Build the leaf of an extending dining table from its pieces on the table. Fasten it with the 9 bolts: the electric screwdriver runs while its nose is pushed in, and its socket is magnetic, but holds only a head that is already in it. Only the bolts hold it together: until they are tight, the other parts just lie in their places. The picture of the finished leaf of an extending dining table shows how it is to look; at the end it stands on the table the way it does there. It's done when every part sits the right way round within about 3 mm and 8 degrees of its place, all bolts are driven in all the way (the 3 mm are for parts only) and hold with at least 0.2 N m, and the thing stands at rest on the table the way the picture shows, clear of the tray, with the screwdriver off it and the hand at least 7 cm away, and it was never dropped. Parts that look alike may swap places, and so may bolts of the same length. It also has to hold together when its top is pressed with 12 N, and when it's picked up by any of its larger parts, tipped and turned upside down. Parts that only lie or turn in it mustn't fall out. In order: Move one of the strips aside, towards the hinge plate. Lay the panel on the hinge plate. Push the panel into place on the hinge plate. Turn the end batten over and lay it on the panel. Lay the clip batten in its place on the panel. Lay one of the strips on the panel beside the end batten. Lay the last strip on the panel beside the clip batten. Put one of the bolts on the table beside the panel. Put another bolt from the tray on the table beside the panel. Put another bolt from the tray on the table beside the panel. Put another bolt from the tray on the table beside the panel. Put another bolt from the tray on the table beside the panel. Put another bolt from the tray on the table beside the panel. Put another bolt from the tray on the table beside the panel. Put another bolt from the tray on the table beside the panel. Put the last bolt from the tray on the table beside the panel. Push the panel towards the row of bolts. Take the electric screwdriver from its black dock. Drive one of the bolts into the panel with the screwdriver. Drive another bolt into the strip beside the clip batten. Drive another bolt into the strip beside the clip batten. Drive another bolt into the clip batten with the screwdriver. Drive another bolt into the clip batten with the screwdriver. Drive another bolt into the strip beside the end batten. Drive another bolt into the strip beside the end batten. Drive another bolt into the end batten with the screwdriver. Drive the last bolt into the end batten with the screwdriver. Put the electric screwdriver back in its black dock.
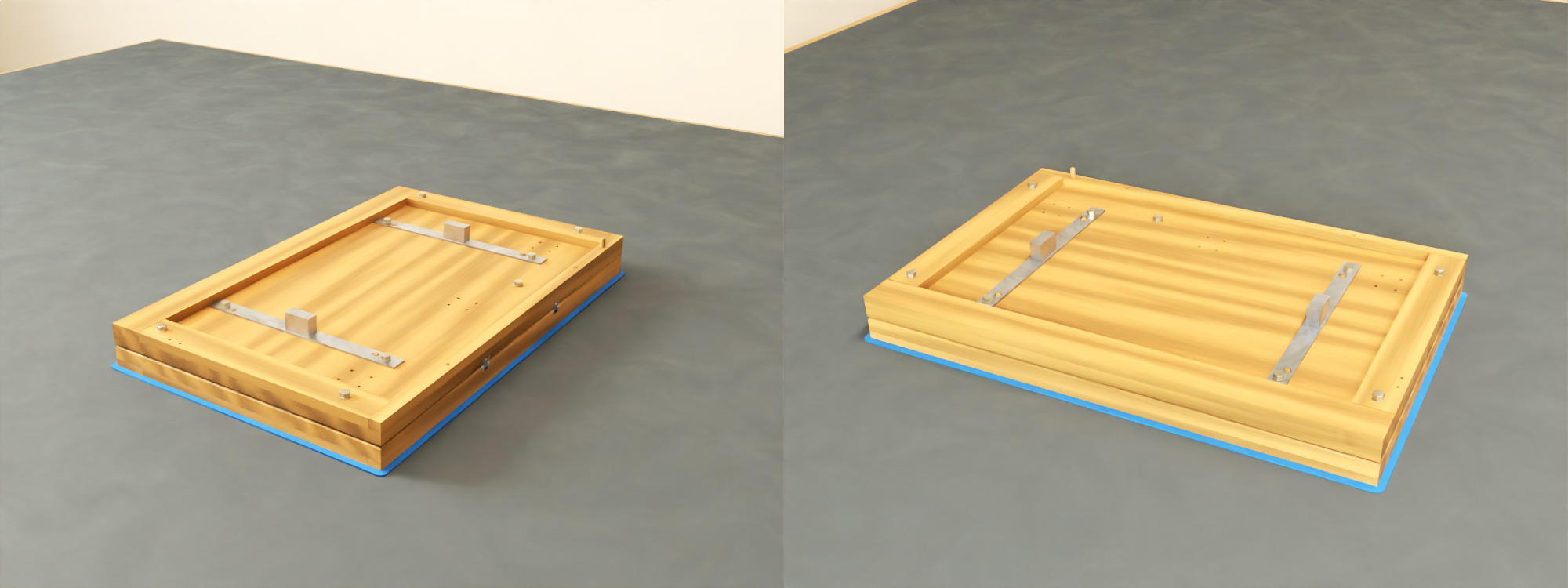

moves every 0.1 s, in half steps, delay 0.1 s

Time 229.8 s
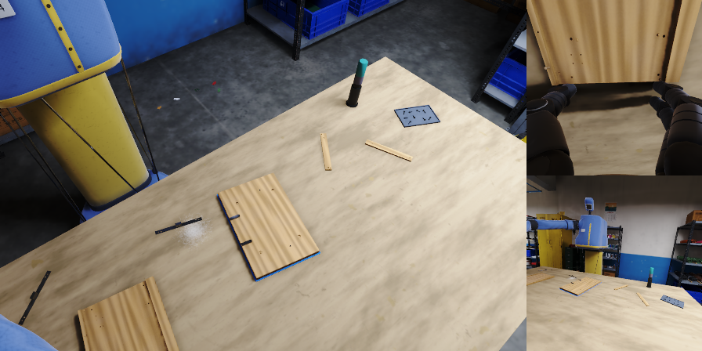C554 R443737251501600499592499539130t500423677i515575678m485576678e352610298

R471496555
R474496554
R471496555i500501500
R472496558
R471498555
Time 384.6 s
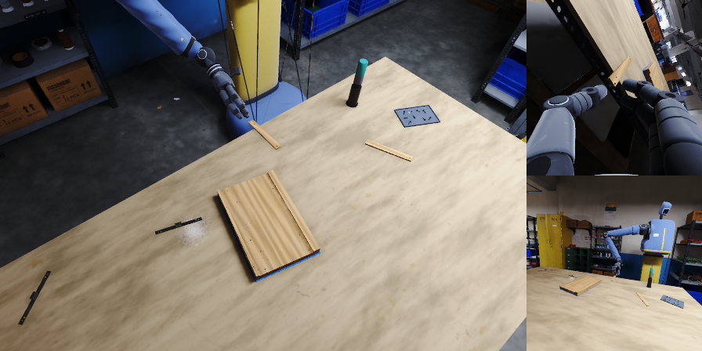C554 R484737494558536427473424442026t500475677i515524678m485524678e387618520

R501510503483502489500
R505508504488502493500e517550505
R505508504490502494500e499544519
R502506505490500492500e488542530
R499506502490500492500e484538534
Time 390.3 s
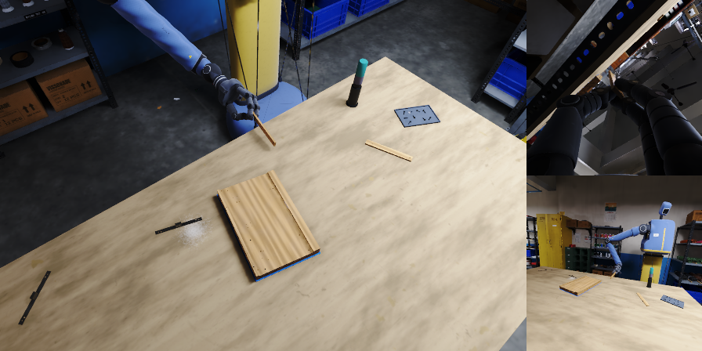C554 R492730485561509421562433540000t500493675i515509678m485503675e380635535

R502496505465496544500
R502498505467496545500
R503494503465496544500
R503496503466494542500
R504500506467494543500
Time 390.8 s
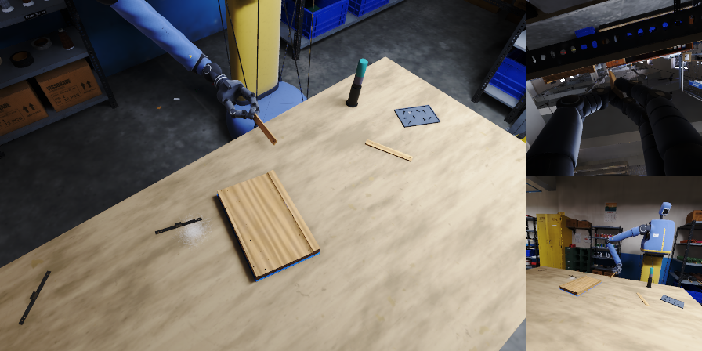C554 R493729485561508421579478558000t500493675i515509678m485503675e379636536

R504500506467496543500
R504502506465496544500
R503502503465496544500
R503504503465494544500
R503504503467494543500e498506510
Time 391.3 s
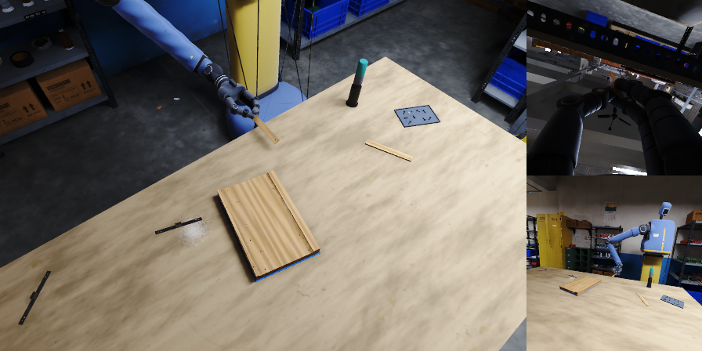C554 R494731486561508421573532560000t500493675i515509678m485503675e379638536

R503506503467496543500
R500510504467496545500
R503514503466496542500
R503518503468496541500
R502520505476496533500
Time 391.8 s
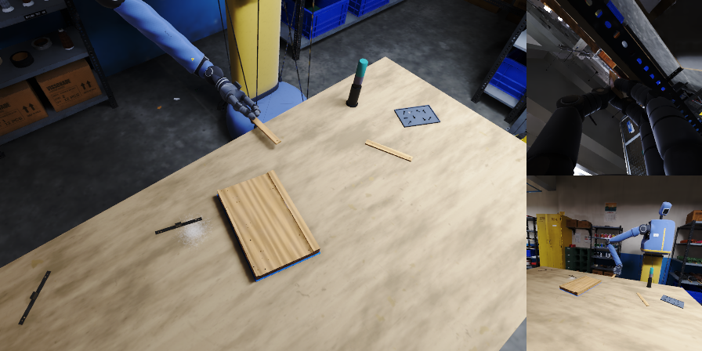C554 R494734486561508421553570548000t500493675i515509678m485503675e380640538

R500516504482498523500
R501514503491498511500
R501514503496500505500e500516511
R501510503
R500508504e494512515
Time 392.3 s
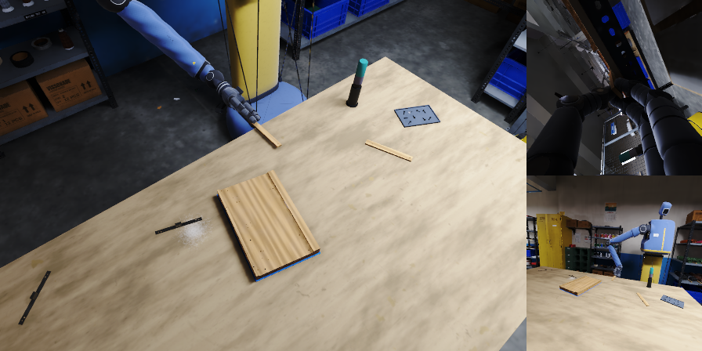C554 R494739486561509421541582540000t500493675i515509678m485503675e381644539

hold
hold
hold
hold
hold
Rt500510496i500489496m500495498
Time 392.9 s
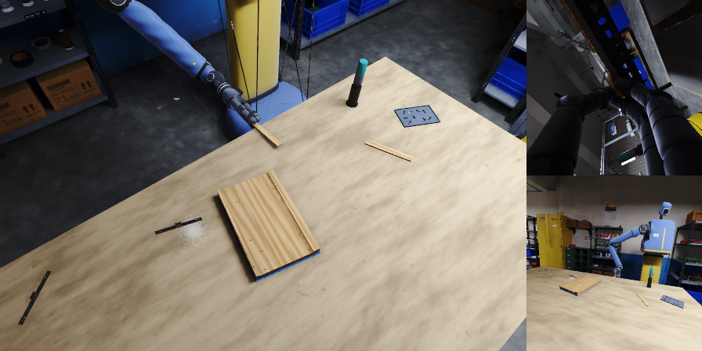C554 R494740487561509421541582540000t500493675i515509678m485503675e380646541

Rt500502499i500498499m500499499
Rt500499500i500501500m500501500
Rt500498500i500502500m500503500
Rt500497499i500503499m500504500
Rt500494500i500506499m500507501
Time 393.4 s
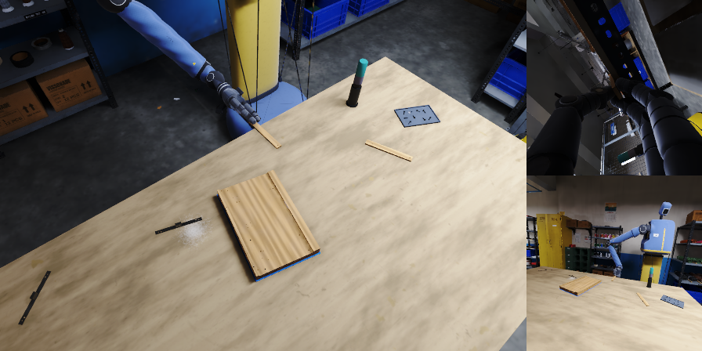C554 R494740487561509421541582540000t500490676i515512679m485505675e380646541

Rt500486501i500514499m500516502
Rt500487501i500511500m500515502
Rm500512502
Ri500502500m500506501
hold
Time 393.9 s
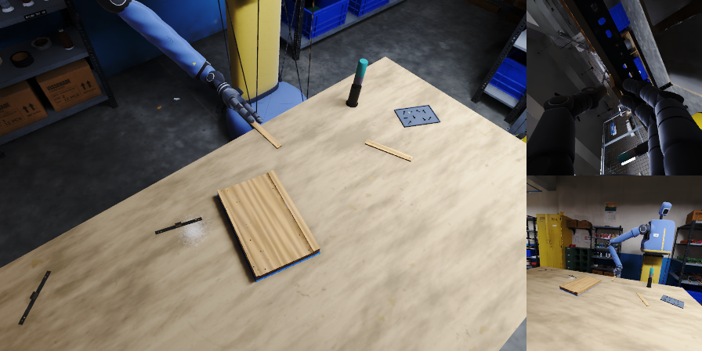C554 R494740487561509421541582540024t500476676i515524678m485521678e380646541

Rt500499500
Rm500501500
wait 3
R498498504
R494498510
R488498519
R479496530e483498521
R474494537502500501500
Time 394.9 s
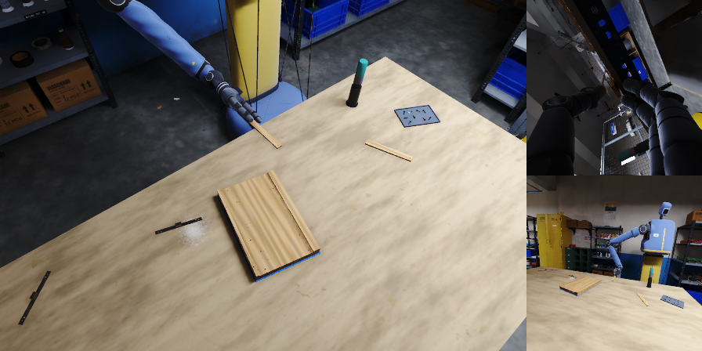C554 R493740489561509421541582540026t500475676i515524678m485523678e379645543

R472490538507500505500
R478478528514500512500
R487464516528500522500
R495452507538498528500
R504446502543498533500
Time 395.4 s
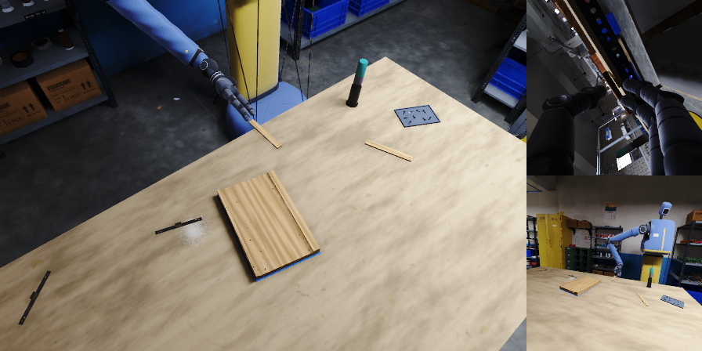C554 R487737495559523422534580549026t500475676i515524678m485523678e373633541

R507448499545498533500
R508458497537498530500
R507466492533498526500
R508474490530498523500
R510476487528498520500
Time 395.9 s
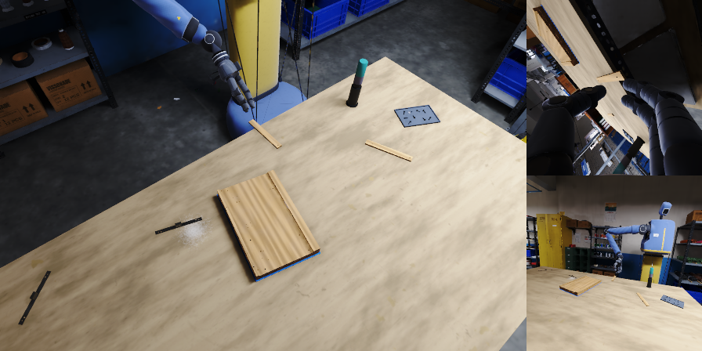C554 R488728495548561437515565574026t500475676i515524678m485523678e369597533

R510480487527500519500
R510482487525500519500
R512482486525498519500
R510482485525498519500
R510484485527500519500
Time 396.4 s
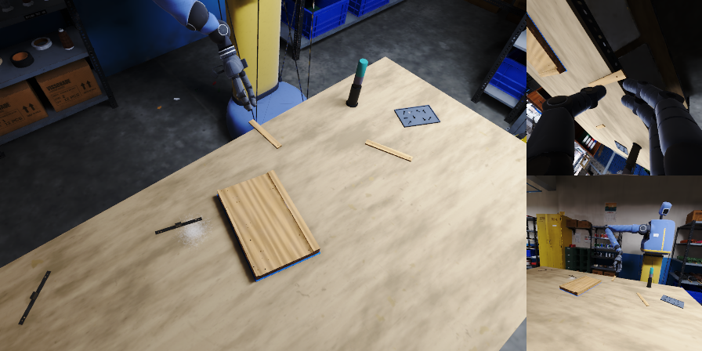C554 R491724492536580453505549587026t500475676i515524678m485523678e370585531

R513486484527502519500
R513484484526502521500
R513484484526500521500
R514484482528500522500
R518484482531502525500
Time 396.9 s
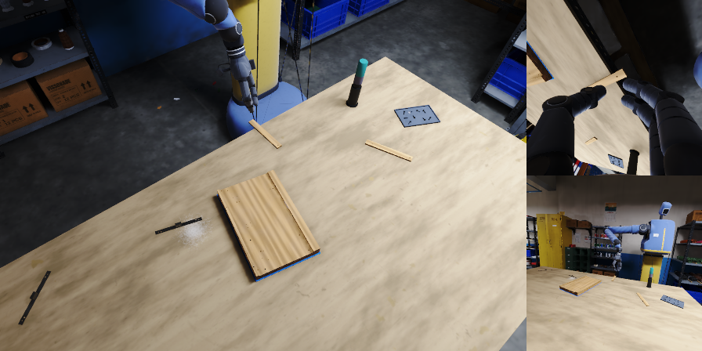C554 R493721488522593472498529596026t500475676i515524678m485523678e374595527

R521482480534502529500
R519484484529502525500e583582445
R515488489521500517500
R509490495514500512500e547516465
R507492499511500511500e539496468
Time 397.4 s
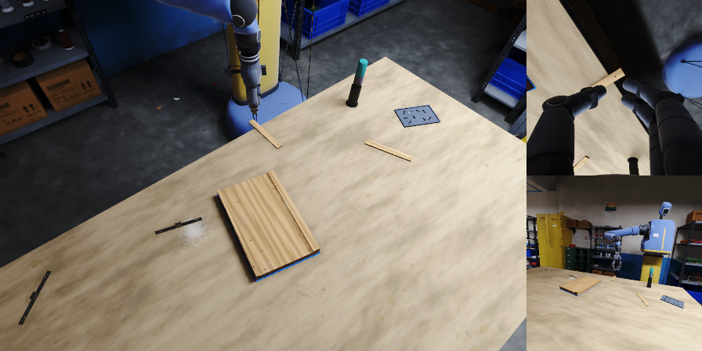C554 R496717484504600497495503600026t500475676i515524678m485523678e392615514

hold
hold
hold
hold
hold
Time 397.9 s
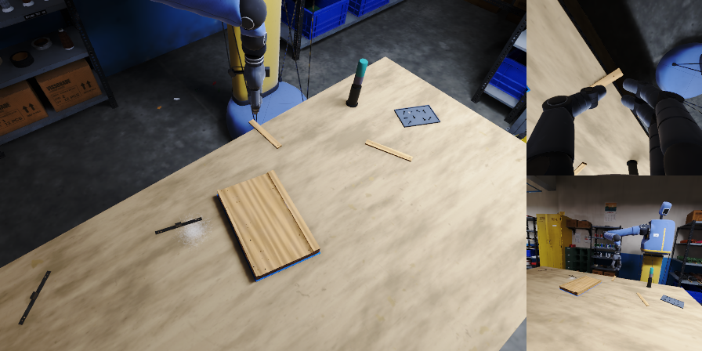C554 R496717484500600500495500600026t500475676i515524678m485523678e395614512

hold
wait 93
B501499500
B506495500
B516489500
R501500498 B527481501
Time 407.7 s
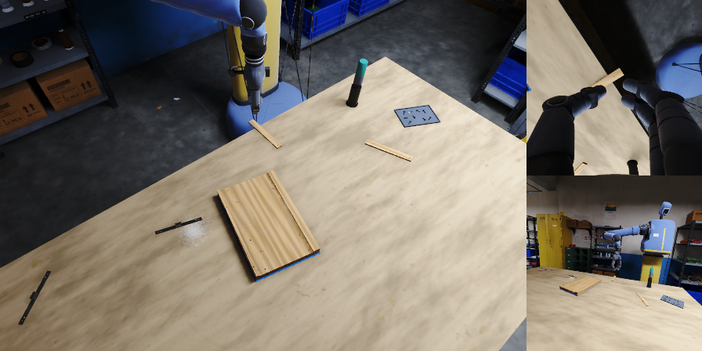C554 R496716483500600500495500600026t500475676i515524678m485523678e395614510

B536474501
B544467501
B550464501
B552462501
B553461501
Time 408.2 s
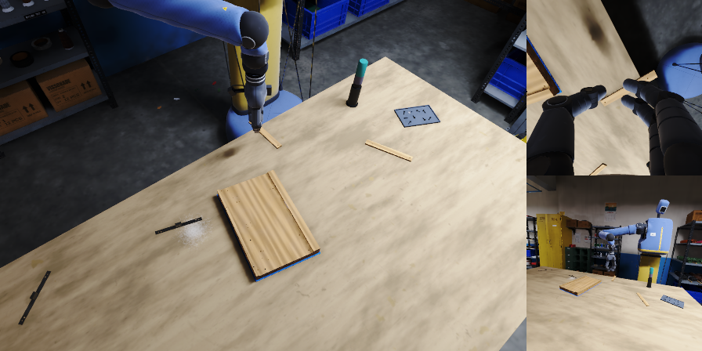C554 R498717458500600500495500600026t500475676i515524678m485523678e397614486

B550463501
B546467501
B539472501
B529479501
B518487501
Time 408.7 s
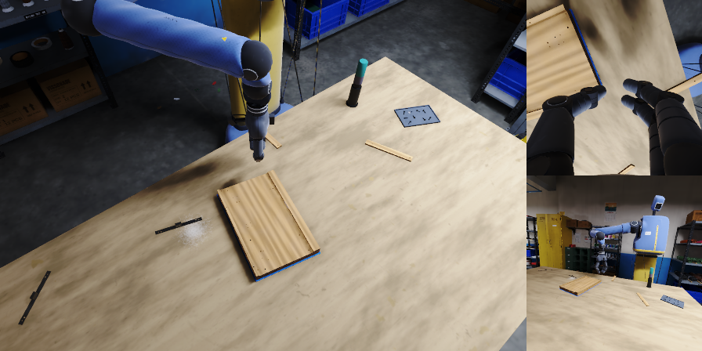C554 R500717426500600501495500600026t500475676i515524678m485523678e398614452

B508494500
hold
hold
hold
hold
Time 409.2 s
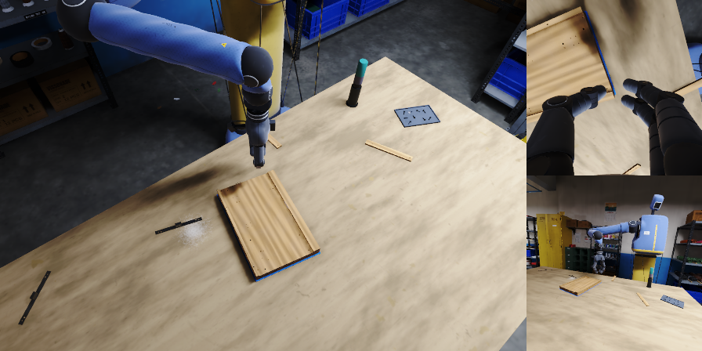C554 R500716423500600500495500600026t500475676i515524678m485523678e398614449

hold
hold
hold
hold
hold
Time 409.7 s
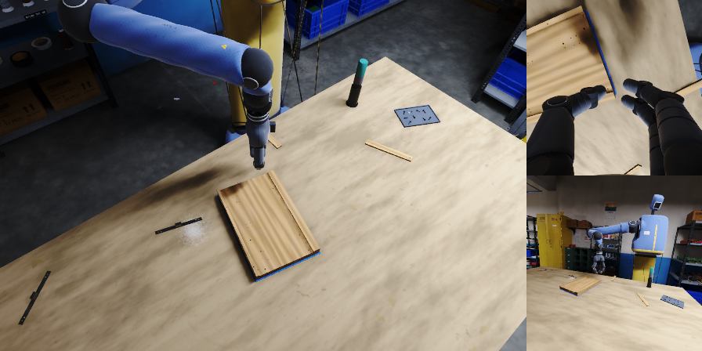C554 R500717422500600500495500600026t500475676i515524678m485523678e398614449

hold
hold
Rt500496502i500504501m500504501
Rt500478506i500521505m500522505
Rt500458506i500545505m500546505
Rt500443500i500553501m500553501
